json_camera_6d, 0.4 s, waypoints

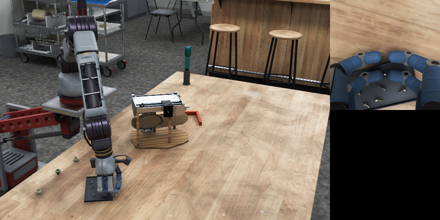R -184 287 1387, 13 92 38, -14 39 -91, 9, tips 18 -13 131, 18 13 130, -18 13 131, -18 -12 131. Base. Camera 825, 2 -92 -40
{"arm": {"position": [-0.184, 0.287, 1.387], "rotation": [0.981, -0.068, -0.181, -0.140, 0.394, -0.908], "gripper": 0.009, "thumb": [0.018, -0.013, 0.131], "index": [0.018, 0.013, 0.130], "middle": [-0.018, 0.013, 0.131], "ring": [-0.018, -0.012, 0.131]}, "base": [0.000, 0.000, 0.000]}

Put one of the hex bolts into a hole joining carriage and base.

{"arm": {"position": [-0.184, 0.286, 1.387], "rotation": [0.982, -0.072, -0.173, -0.131, 0.395, -0.909], "gripper": 0.006, "thumb": [0.018, -0.010, 0.131], "index": [0.018, 0.010, 0.131], "middle": [-0.018, 0.009, 0.131], "ring": [-0.018, -0.010, 0.131]}, "base": [0.000, 0.000, 0.000]}
